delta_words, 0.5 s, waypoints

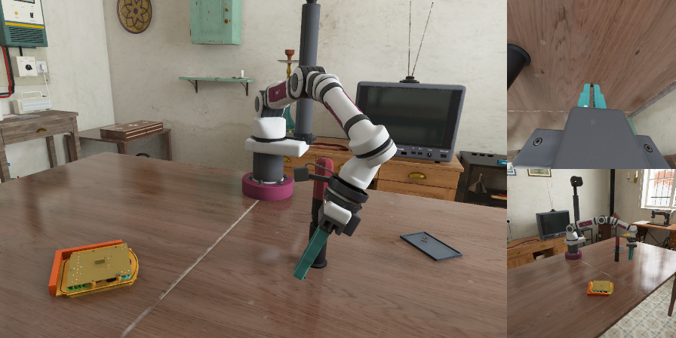R 90 346 515, -42 91 -5, -20 -15 -97, 6. Camera 416, 1 30 95, 100 -2 0

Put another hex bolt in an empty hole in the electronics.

R left 192 up 13 near 26 tipaway 4 ccw 10 tipleft 25 close 6
